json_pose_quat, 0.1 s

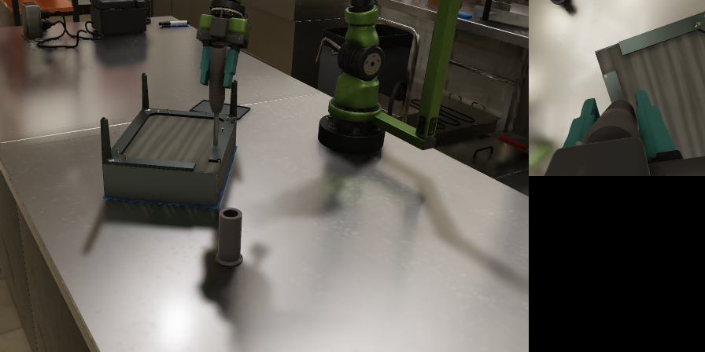R 431 66 233, 31 30 -90, 71 -71 1, 37. Camera 977 1098 604, -49 -75 -44, -85 52 5
{"arm": {"position": [0.431, 0.066, 0.233], "rotation": [0.081, -0.900, -0.374, -0.207], "gripper": 0.037}}

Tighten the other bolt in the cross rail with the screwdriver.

{"arm": {"position": [0.431, 0.068, 0.229], "rotation": [0.085, -0.900, -0.373, -0.209], "gripper": 0.027}}
